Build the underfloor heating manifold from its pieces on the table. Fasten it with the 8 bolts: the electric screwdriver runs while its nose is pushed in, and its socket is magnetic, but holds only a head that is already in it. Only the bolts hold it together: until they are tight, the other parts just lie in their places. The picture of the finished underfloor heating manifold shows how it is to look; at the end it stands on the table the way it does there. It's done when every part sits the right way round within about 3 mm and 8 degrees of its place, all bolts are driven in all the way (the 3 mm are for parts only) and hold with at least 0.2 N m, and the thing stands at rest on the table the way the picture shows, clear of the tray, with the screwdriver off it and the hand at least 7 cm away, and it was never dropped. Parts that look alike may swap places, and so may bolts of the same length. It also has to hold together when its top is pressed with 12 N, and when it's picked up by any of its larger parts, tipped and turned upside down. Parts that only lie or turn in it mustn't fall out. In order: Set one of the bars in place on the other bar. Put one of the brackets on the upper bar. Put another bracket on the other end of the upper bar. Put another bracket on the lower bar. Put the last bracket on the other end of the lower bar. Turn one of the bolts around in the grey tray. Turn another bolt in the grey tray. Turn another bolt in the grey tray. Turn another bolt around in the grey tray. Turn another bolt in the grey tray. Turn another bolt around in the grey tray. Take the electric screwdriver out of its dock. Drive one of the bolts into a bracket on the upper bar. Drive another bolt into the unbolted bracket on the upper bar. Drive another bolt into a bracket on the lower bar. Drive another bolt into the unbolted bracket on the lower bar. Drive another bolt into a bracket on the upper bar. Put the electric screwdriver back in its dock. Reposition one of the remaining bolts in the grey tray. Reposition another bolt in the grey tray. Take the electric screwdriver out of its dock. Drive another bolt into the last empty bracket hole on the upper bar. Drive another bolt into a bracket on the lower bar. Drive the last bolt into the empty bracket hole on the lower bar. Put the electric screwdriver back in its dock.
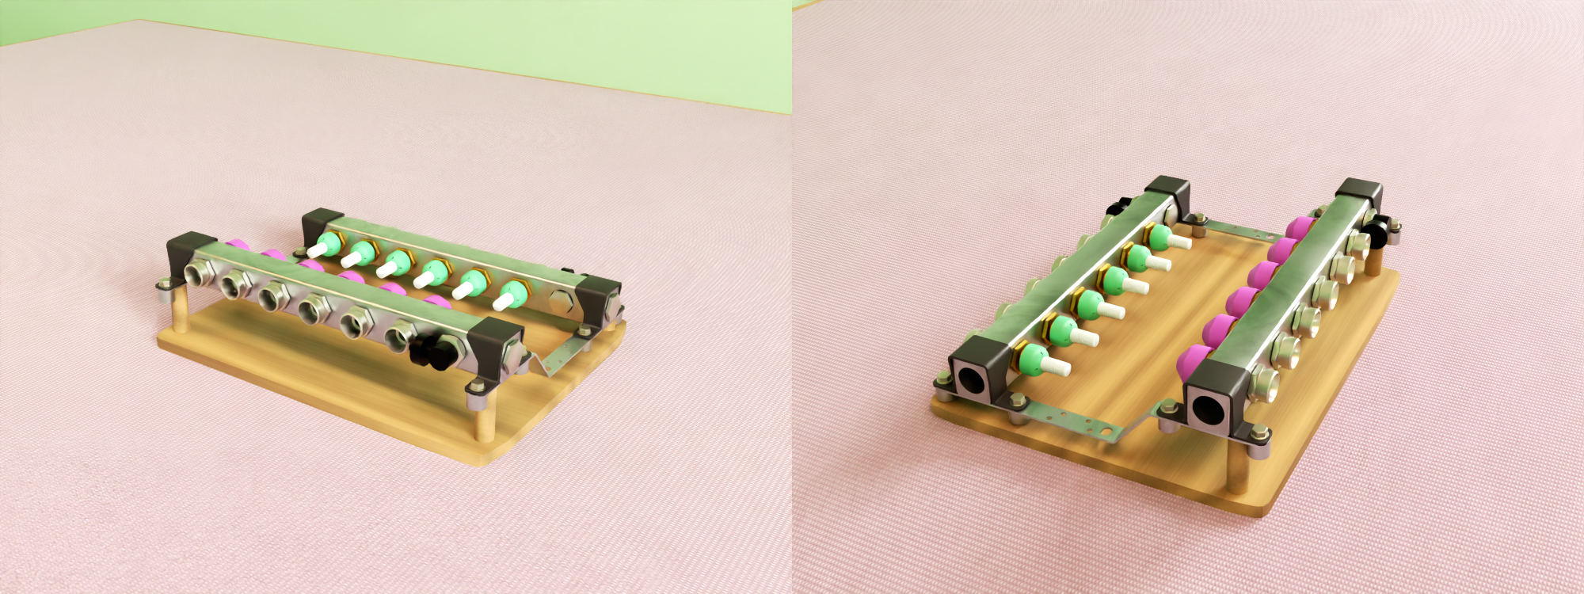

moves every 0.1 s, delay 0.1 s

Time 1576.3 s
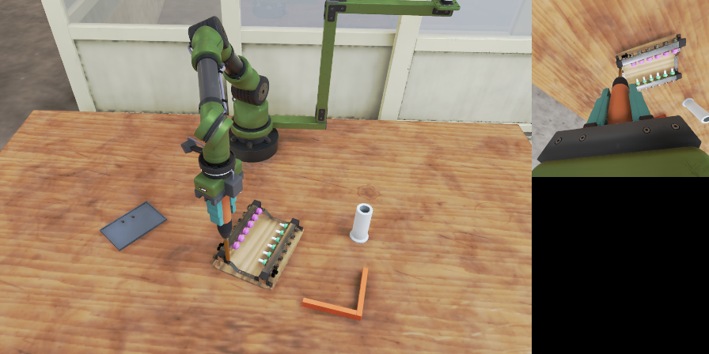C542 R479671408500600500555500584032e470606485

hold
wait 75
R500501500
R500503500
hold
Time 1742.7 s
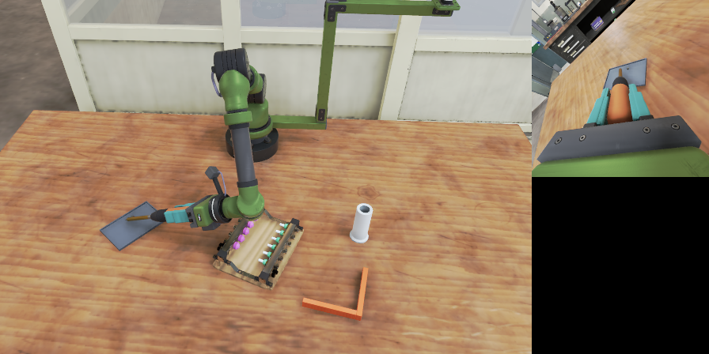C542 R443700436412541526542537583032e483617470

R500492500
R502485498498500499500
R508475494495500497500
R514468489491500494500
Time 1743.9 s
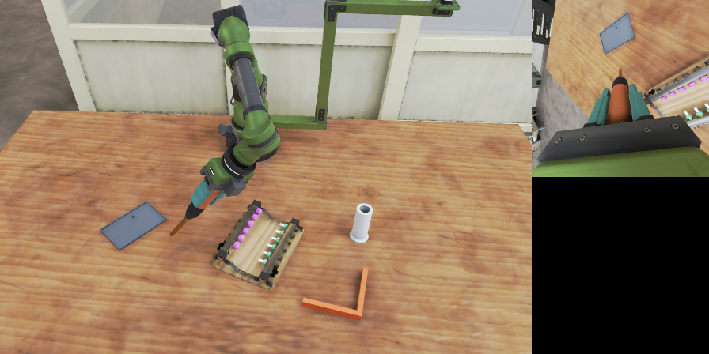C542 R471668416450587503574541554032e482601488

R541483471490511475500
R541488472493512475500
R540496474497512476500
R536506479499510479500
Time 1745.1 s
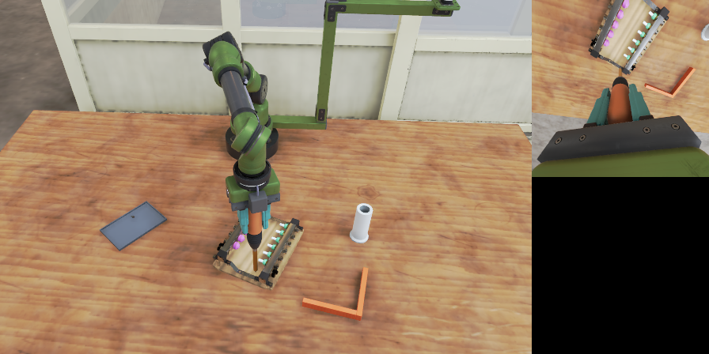C542 R496671401500600500596500529032e478612476

hold
hold
hold
hold
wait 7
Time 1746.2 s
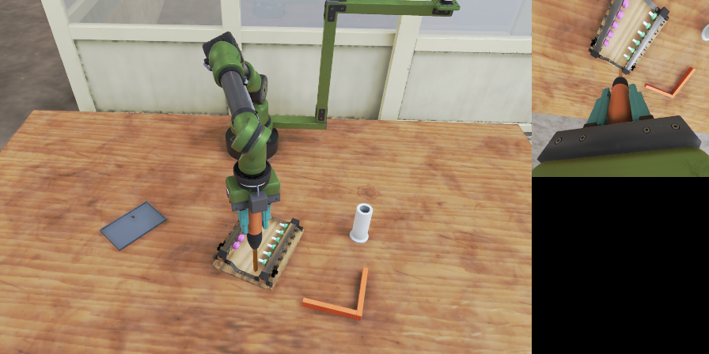C542 R496671401500600500596500529032e479612476

hold
hold
hold
hold
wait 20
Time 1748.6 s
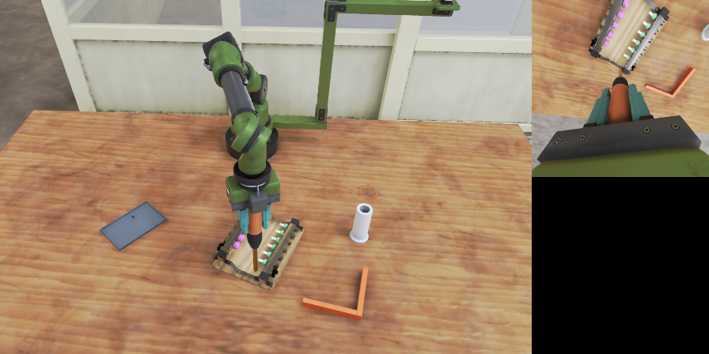C542 R496671401500600500596500529032e479612476

hold
hold
hold
hold
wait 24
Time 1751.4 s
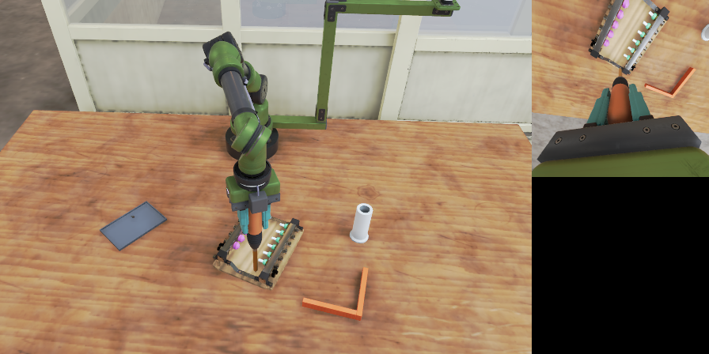C542 R496671401500600500596500529032e479612476

hold
hold
hold
hold
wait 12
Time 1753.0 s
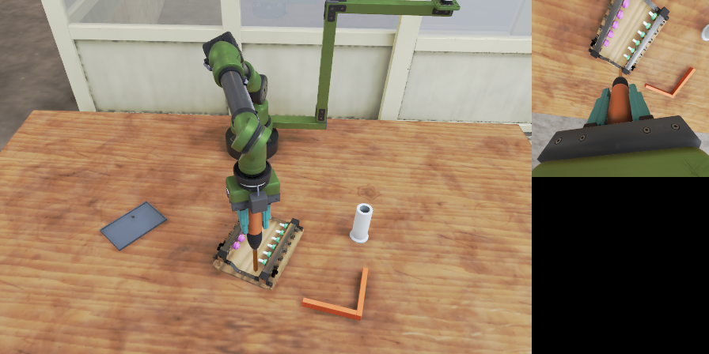C542 R496671401500600500596500529032e479612476

hold
hold
hold
hold
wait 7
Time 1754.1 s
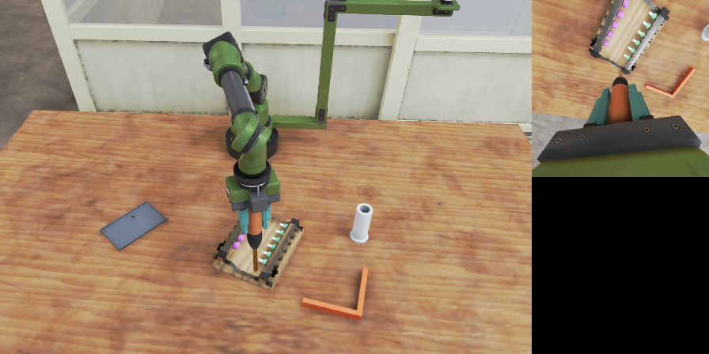C542 R496671401500600500596500529032e479612476

hold
hold
hold
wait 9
R500501500
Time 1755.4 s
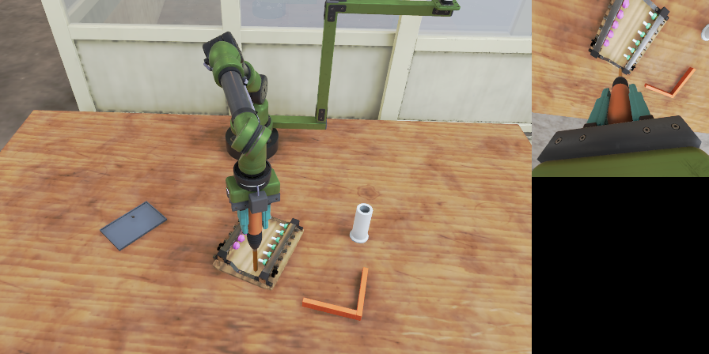C542 R496671401500600500596500529032e479612476

R500503499
R500505499
R501507499
R501507500
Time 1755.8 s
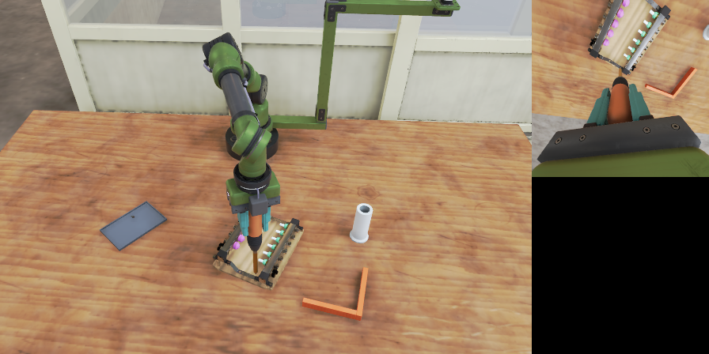C542 R496673400500600500596500529032e478612476

R501507500
R500505500
R500503500
R499501500
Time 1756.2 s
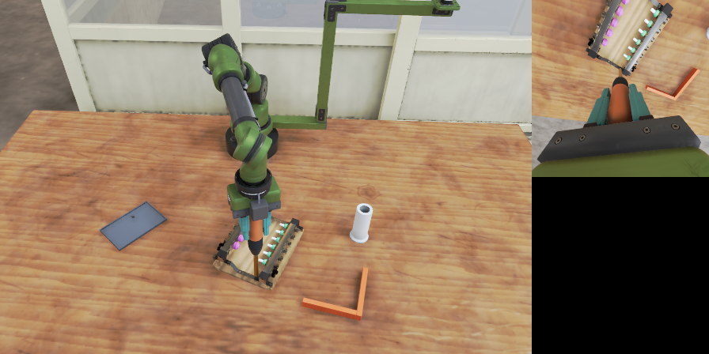C542 R496676400500600500596500529032e478612475

hold
hold
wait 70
R500501500
R501503500
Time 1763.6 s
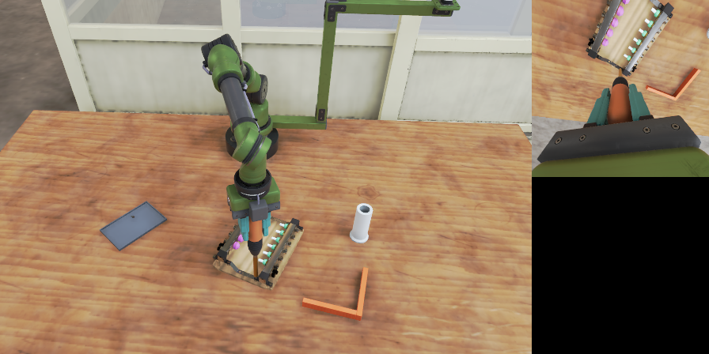C542 R496676400500600500596500529032e478612475

R501503500
R500501500
R500500500
hold
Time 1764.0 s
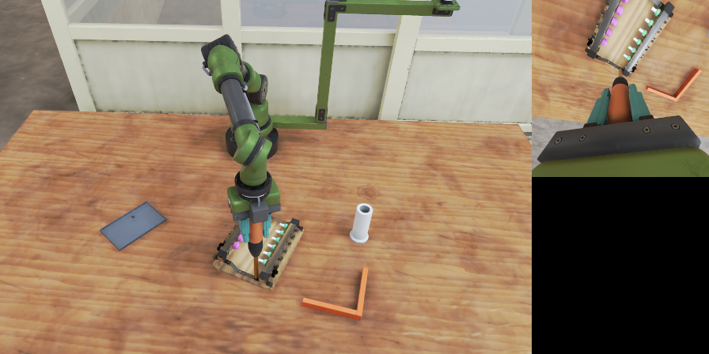C542 R496677400500600500596500529032e478613475

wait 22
R500500500
R499501500
hold
hold
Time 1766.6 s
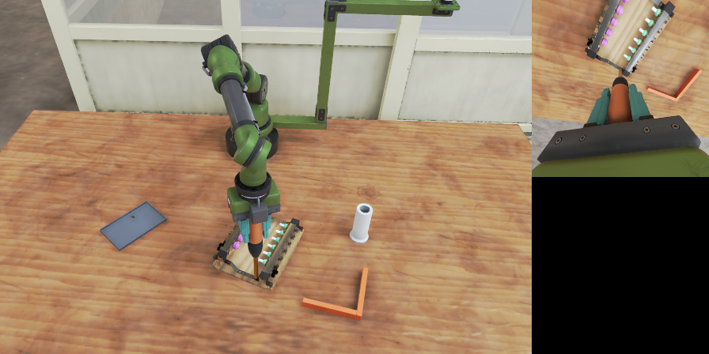C542 R496677400500600500596500529032e478613475

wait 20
R500499500
R501498501
R501497501
hold
hold
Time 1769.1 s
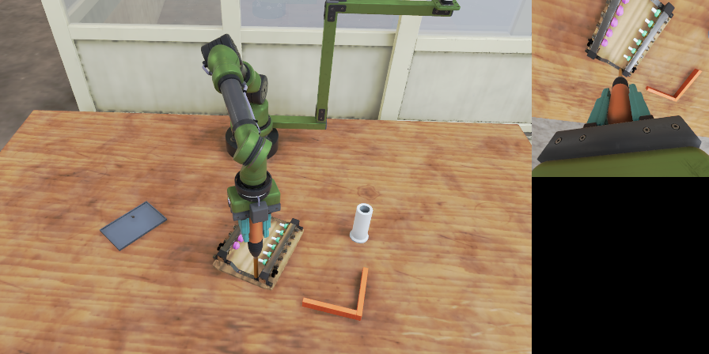C542 R496677400500600500596500529032e478612475

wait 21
R499500499
R499501499
R500502500
R501501501
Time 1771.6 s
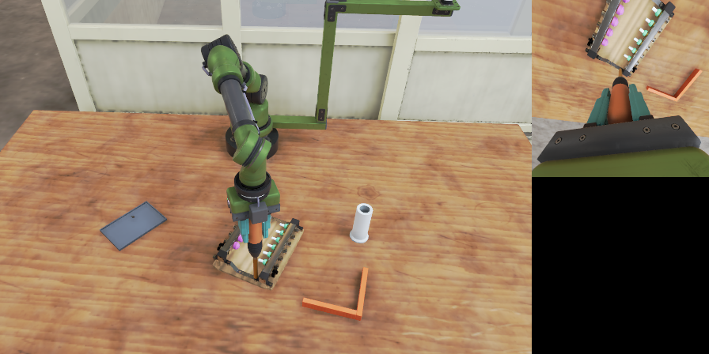C542 R496677400500600500596500529032e478613475

hold
hold
hold
hold
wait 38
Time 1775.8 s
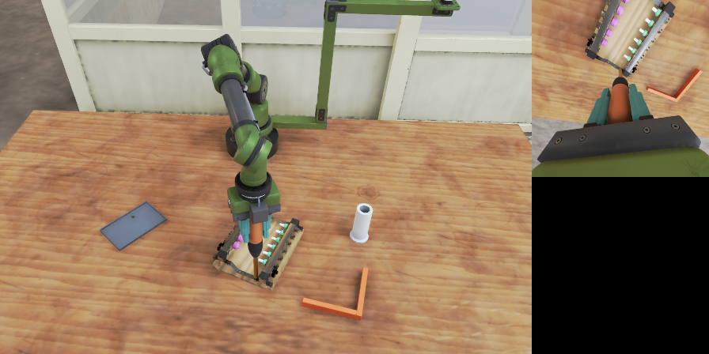C542 R496678400500600500596500529032e478613475

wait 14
R500501500
R500502500
R500503500
R500504500
R500504500
hold
hold
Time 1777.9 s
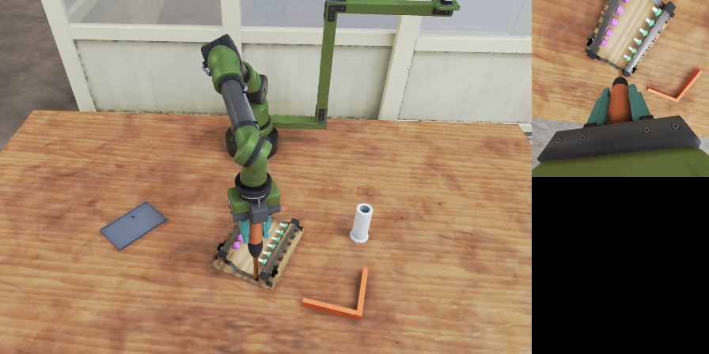C542 R496678400500600500596500529032e478613475

hold
hold
hold
hold
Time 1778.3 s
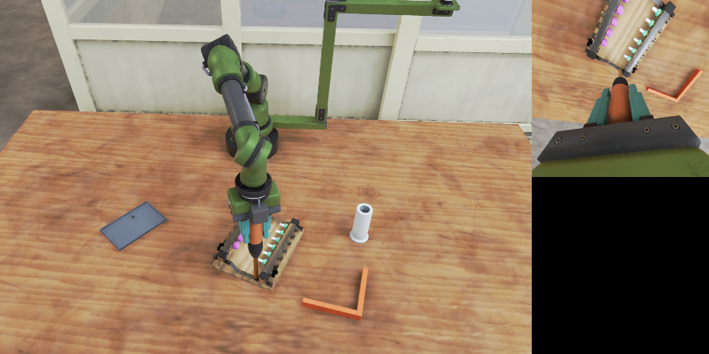C542 R496678400500600500596500529032e478613475

hold
hold
hold
hold
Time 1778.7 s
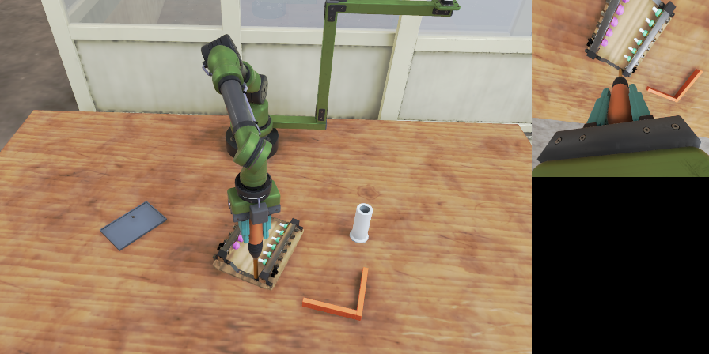C542 R496678400500600500596500529032e478613475

hold
hold
hold
hold
